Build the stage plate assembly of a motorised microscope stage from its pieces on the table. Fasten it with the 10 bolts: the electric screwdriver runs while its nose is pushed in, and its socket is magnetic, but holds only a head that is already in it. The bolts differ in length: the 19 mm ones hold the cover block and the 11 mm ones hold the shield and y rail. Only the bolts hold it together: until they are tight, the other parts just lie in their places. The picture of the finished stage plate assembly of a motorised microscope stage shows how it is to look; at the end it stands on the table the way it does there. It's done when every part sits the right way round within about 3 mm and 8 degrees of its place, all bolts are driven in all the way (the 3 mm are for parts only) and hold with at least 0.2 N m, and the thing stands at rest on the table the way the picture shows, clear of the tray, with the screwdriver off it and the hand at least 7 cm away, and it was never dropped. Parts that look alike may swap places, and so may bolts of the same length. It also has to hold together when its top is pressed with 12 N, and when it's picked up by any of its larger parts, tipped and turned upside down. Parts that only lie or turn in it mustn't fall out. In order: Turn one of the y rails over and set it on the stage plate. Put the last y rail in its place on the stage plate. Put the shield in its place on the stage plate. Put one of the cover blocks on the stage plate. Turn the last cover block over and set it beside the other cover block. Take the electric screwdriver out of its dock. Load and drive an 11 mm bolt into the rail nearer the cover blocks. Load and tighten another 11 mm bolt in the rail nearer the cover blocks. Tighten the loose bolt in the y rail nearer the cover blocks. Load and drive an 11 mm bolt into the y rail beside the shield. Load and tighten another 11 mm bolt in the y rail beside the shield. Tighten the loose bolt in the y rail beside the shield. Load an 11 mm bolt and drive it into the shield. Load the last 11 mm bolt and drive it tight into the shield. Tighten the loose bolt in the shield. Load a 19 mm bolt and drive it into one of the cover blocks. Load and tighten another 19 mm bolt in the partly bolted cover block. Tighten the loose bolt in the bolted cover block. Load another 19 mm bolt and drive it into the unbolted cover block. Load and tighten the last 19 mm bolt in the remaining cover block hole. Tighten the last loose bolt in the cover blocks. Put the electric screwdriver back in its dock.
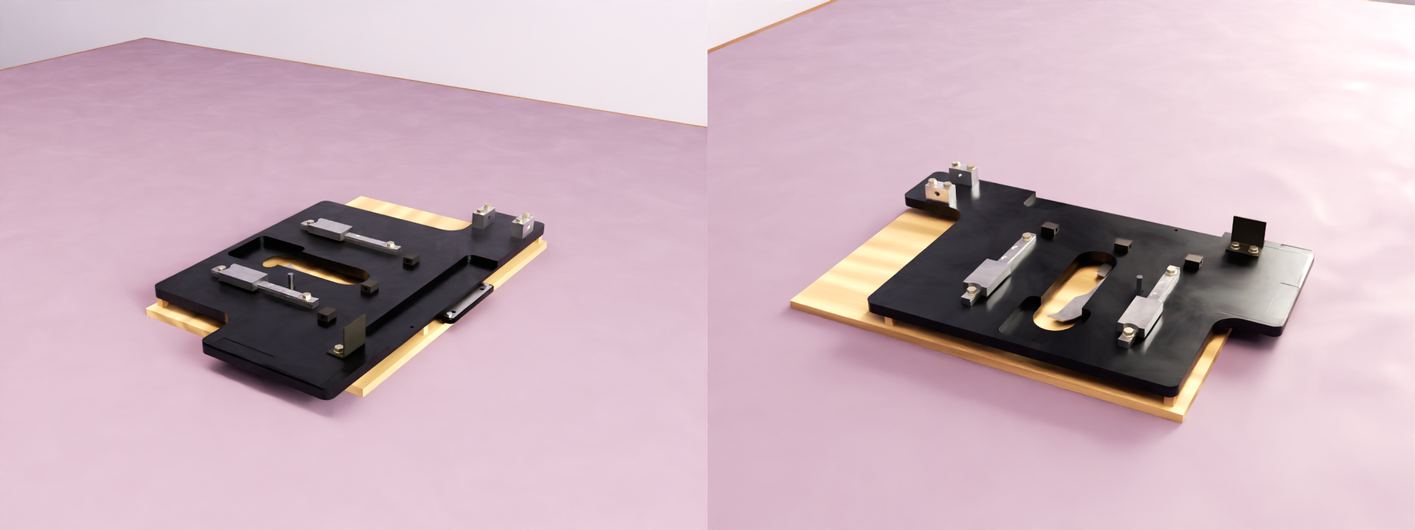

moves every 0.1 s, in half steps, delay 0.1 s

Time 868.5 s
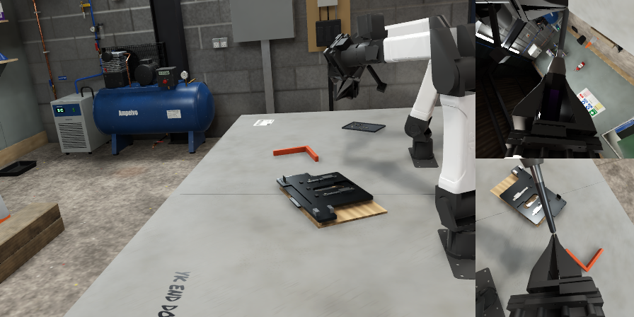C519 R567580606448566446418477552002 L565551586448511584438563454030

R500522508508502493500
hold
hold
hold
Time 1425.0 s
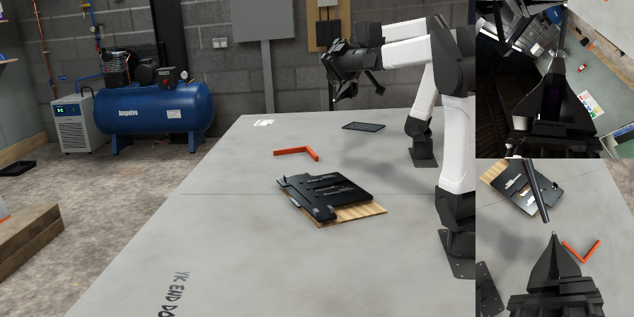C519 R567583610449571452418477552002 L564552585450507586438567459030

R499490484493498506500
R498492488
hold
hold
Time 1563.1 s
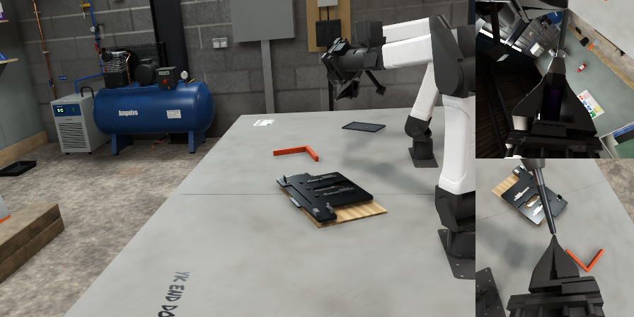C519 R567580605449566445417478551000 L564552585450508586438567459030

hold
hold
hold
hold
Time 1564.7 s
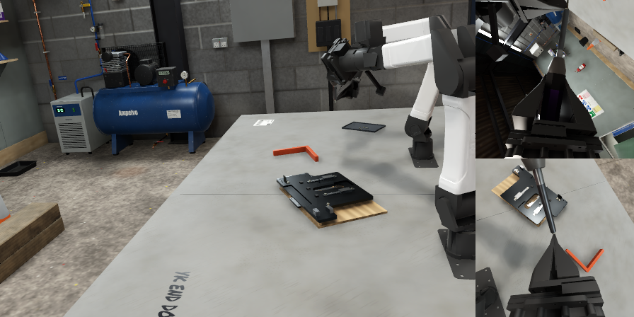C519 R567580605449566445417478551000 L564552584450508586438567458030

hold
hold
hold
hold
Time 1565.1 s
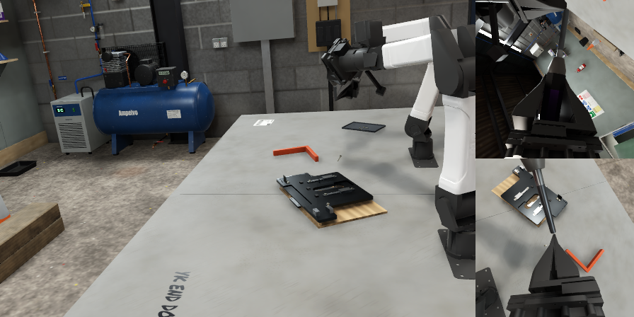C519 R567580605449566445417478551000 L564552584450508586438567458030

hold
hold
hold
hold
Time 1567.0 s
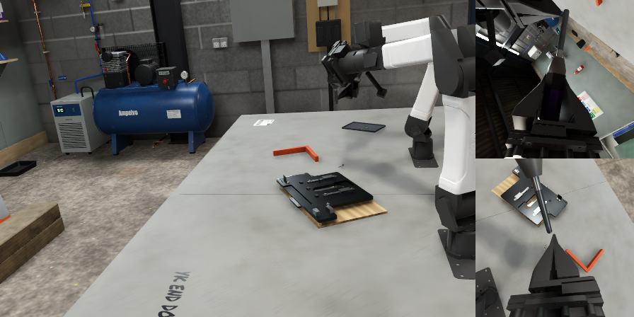C519 R567580605448566445417478551000 L564555584450512586439566455030

hold
hold
hold
hold
hold
hold
hold
L501466504514500504500
L502442499518500505500
L501428498523500506500
L501426498
hold
hold
hold
hold
hold
hold
hold
hold
hold
hold
hold
hold
hold
hold
R499496498
R499496498501500502500
hold
hold
hold
hold
hold
hold
hold
hold
hold
hold
hold
hold
hold
hold
hold
hold
hold
hold
hold
hold
hold
hold
hold
hold
hold
hold
hold
L503428497523500506500
hold
hold
L501428498
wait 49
L503422495523500508500
L502398479526502509500
R501498502 L498380459526502511500
R504502513504496501500 L487396431522504510500
R508512520511490501530 L477416403517504509500
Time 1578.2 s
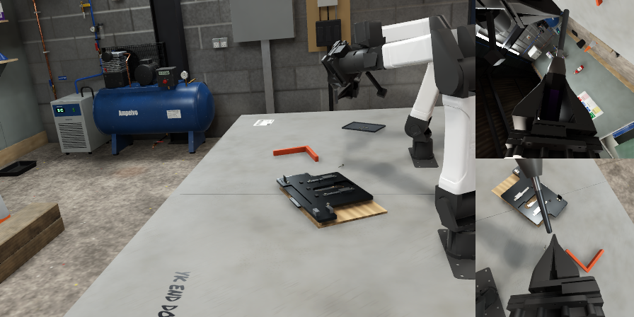C519 R567580605448566445417478551000 L563554583450512586439566455030

R508528512523470499500 L465430377516502510500
R506548500535452500500 L463458365512502511500
R506566486549432502500 L476484373
R508580477556418504500 L492496390505508509500
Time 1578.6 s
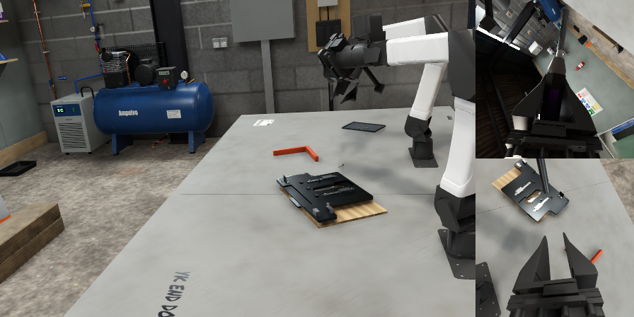C519 R567582607452569445414476545030 L557548569448508585439566456030

R512586478560408505500 L505498407
R513588488561404507500 L513490419507512508500
R517586495559400507500 L518482434507512510500
R518584499557398508500 L518476449
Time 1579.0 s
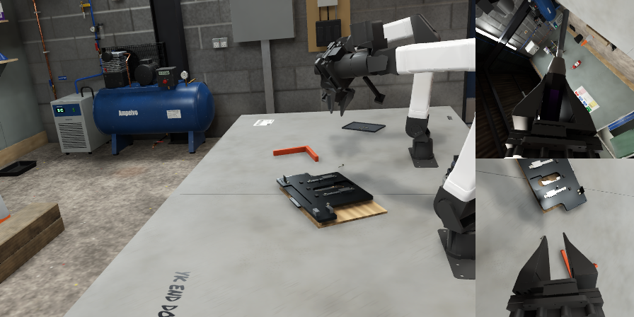C519 R567592602471580447405469505030 L554553554447511584439565454030

R518582499554396505500 L516472464
R516578504550394506500 L515474475
R513576509547392503500
R509572516545392503500
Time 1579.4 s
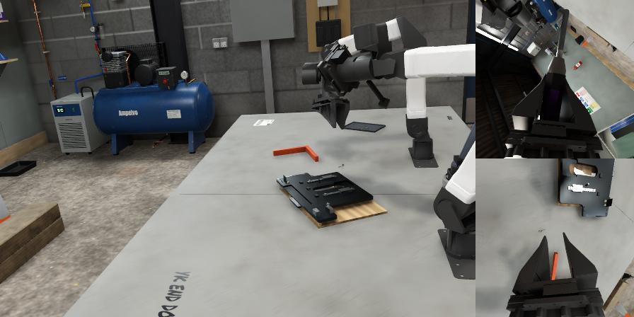C519 R568603599490590457415470457030 L555554548449510585438564455030

R506568521542392500500
R503562524539394499500
R499554525535400498500
R497548526530406497500
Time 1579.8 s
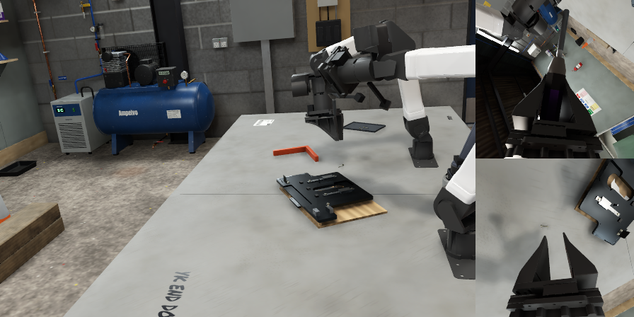C519 R569613599506596472444480420030 L555555548450511586437564455030

R497540526526418496500
R495532525524428495500
R494526521520440496500
R491520517515450495500
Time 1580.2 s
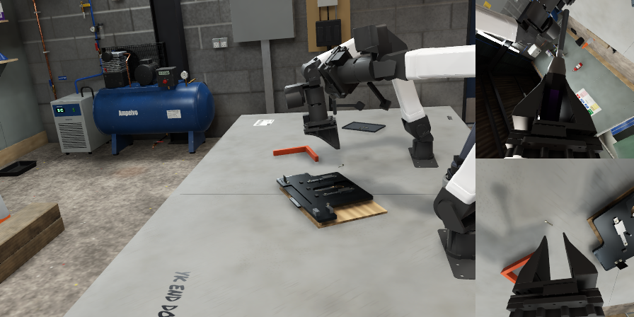C519 R569619600514598488478491403030 L555555548450511586437564456030

R491514513513462496500 L506464492
R491508511510472497500
R493504511508480498500
R496502507
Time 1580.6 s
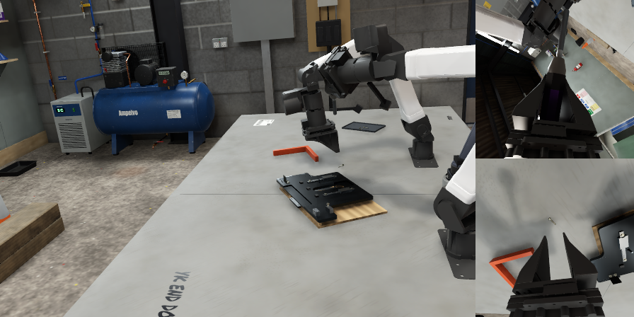C519 R568622602517599496497497400030 L555555548450511586437564456030

hold
hold
hold
hold
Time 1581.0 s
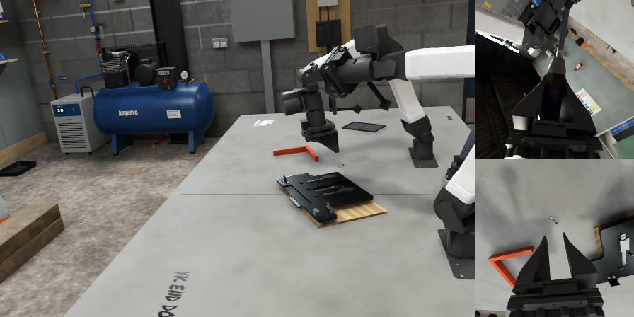C519 R568622602516599498500498400030 L555555548450511586437564456030

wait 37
R499502502
hold
hold
hold
hold
hold
hold
hold
hold
hold
hold
hold
hold
hold
hold
hold
hold
hold
hold
hold
hold
hold
hold
hold
R498486501500494500500
R499460496495494506495
R503470495491478513500
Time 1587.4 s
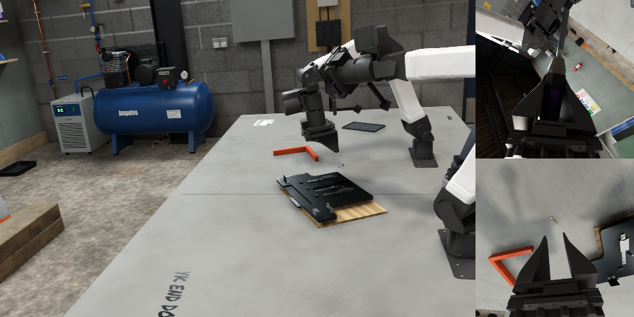C519 R568621602517599498501498400030 L555555547450511586437564455030

R507500496489456520495
R513530494489436524500
R519556492487426527495
R510564493489426524500
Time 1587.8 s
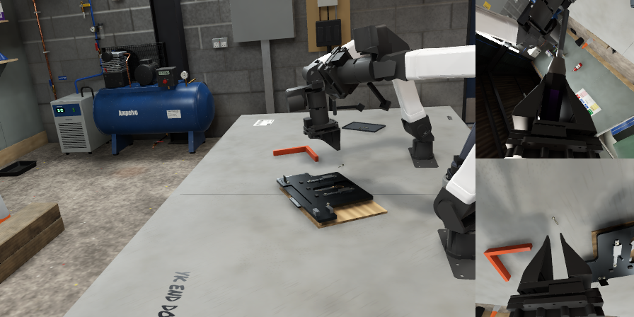C519 R570622602512599497515495401015 L555555547450511586437564455030

R494558493489436526495
R482542495492448528500
R477528494493458525500
R477516494494470521500
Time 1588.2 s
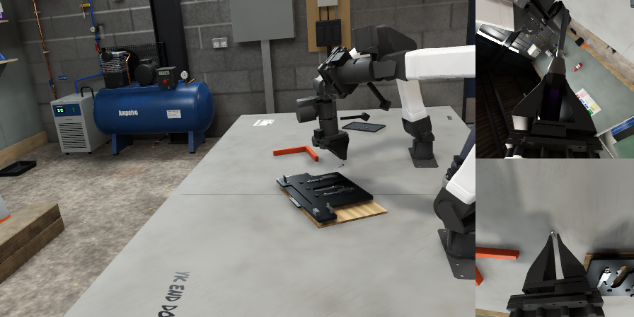C519 R574631602508600496541493409010 L555555547450511586437564455030

hold
hold
hold
R494496493
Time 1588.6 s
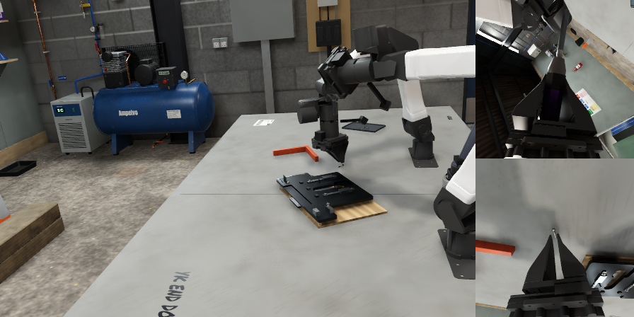C519 R571632602504600496549495413010 L555555547450511586437564455030

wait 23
R498496494
R501508498499494502500
R502524501504494499500
R503530503
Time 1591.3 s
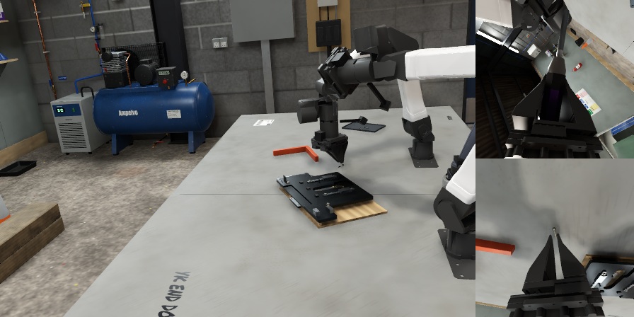C519 R571633602503600496550495414010 L555555547450511586437564455030

R502532501506494498500
hold
R502526499
R502522499503494497500
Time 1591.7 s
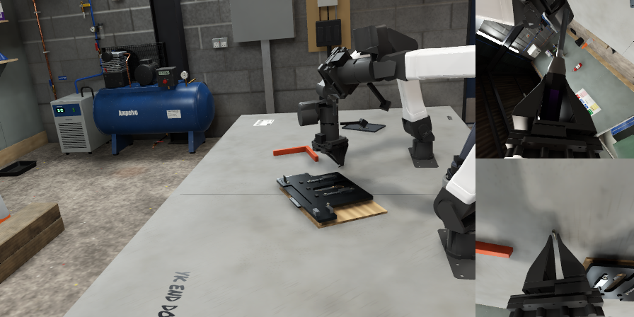C519 R571635602503600497551496414010 L555555547450511586437564455030

R502520499
R502520501
hold
hold
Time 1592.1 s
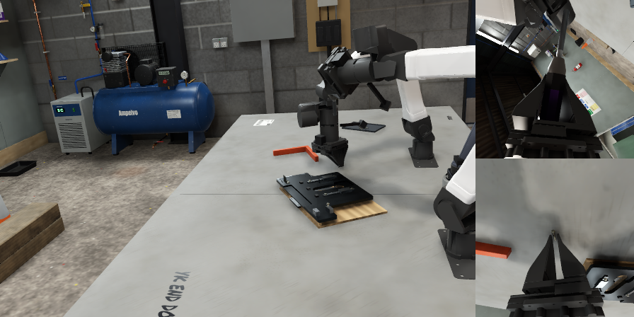C519 R571636602503600497551496414010 L555556547450511586437564455030

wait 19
L507460494
hold
hold
hold
hold
hold
hold
hold
hold
R504514501
R502514499501498496500
R502514499501500496500
R504516499
R504516499501500496497
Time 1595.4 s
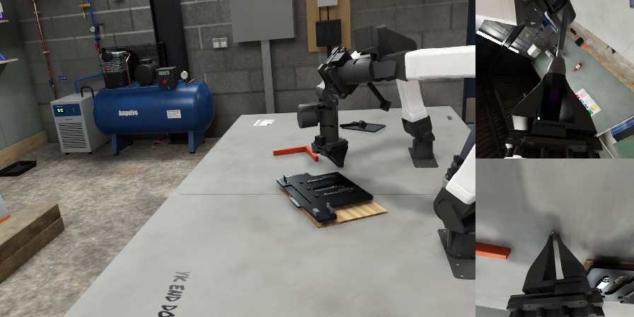C519 R571636602504600497551496414010 L555556547450512586437564455030

hold
R504516499501500496497
hold
hold
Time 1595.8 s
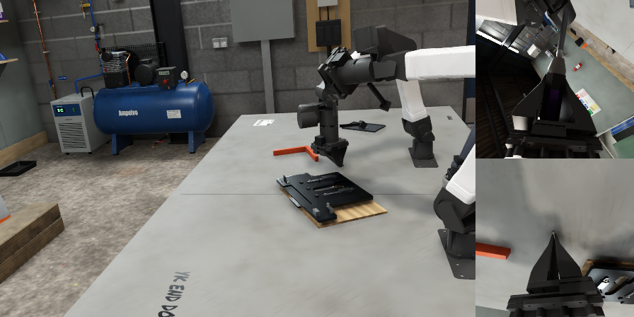C519 R571636602504600497551496414002 L555556547450512586437564455030

hold
hold
R504516499501500496506
hold
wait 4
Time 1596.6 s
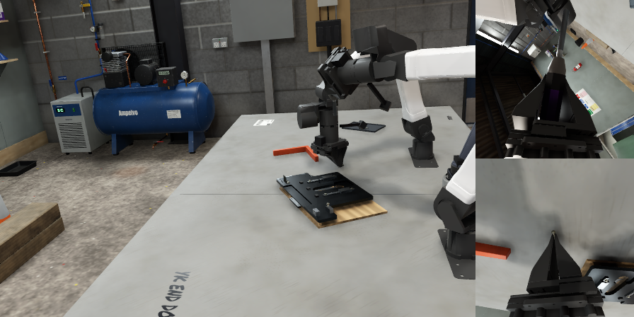C519 R571636602504600497551496414002 L555556547450512586438564455030

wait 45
R504514499
R498492499500500500500 L507454496514502511500
R489462499499502504500 L507450496516502512500
R489434497493516506500 L505448496
R494412493488536508500
R505408488481560506500
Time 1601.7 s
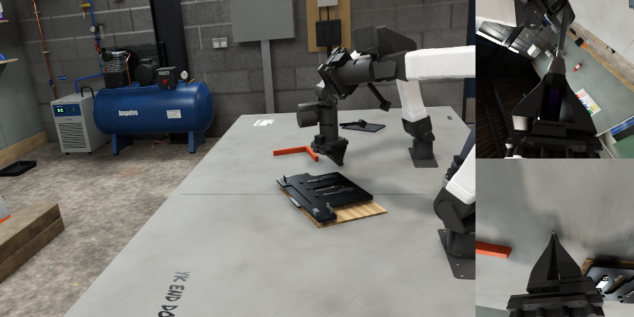C519 R571634602504600497550495414002 L555556547450512586438564455030

R528420488475582499500
R539436484470596492500
R538444480465606488500
R530444476463608488500
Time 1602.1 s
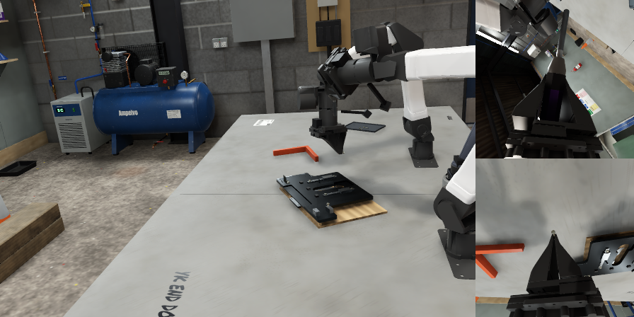C519 R571624602498599488521488403002 L555556547450512586438564455030

R523442472461610487500
R518438470458610485500
R514434469456610484500
R508432470455610482500
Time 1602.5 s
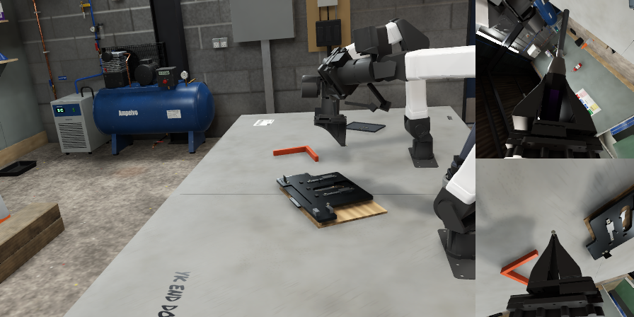C519 R573617602491597475475474407002 L555556547450512586438564455030

R505428474452610481500
R500424479450608480500 L503430511521502513500
R497422484447608478500 L501406531525500513500
R497420489443606477500 L501390560529498512500
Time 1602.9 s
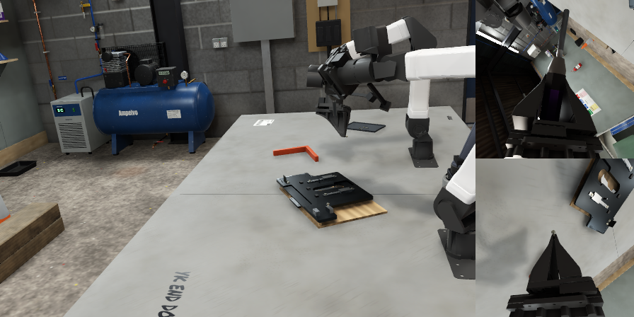C519 R572608601481592465435461435002 L555556547450512586438564455030

R495418491441604476500 L502374591533498511500
R494416493439602477500 L509368614534496510500
R493416498437598477500 L517370624538496507500
R492416502437592477500 L520376623537494506500
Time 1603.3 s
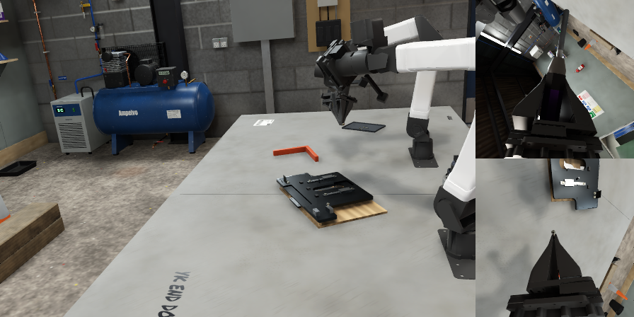C519 R570599602469585457412457480002 L557551559452510587436565458030

R494420508437586477500 L522384615537492504500
R495428510439576479500 L517398599537490504500
R496438507442566480500 L513414584
R497448505449556484500 L506444567530490503500
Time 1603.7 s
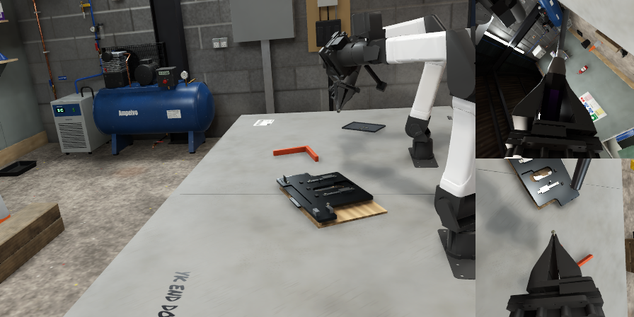C519 R568589605456577453410463523002 L562547576453508588437567460030

R501458502456544486500 L500474556523490501500
R502466499465534488500 L496480543
R503472497472526492500 L495470531
R503480495477518494500 L496454520
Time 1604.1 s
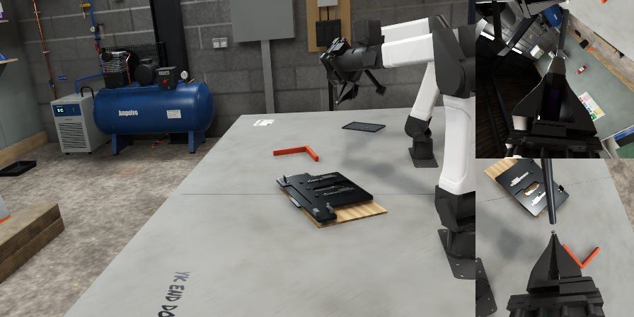C519 R568583607450571451415473546002 L563553584451510587438567458030

hold
R507490494
hold
L500454508521498502500
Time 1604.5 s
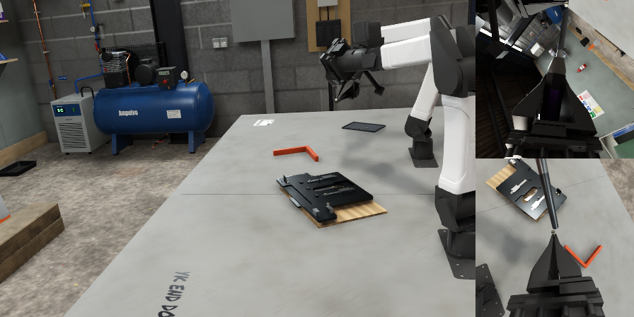C519 R567582607449569450418476551002 L563552585450507586438567459030

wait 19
R507496494493502498500
hold
hold
hold
hold
hold
hold
hold
hold
hold
hold
hold
hold
hold
hold
hold
R507496494
hold
hold
hold
L500454506
L506440498524498503500
L511422488529498506500
L516418485
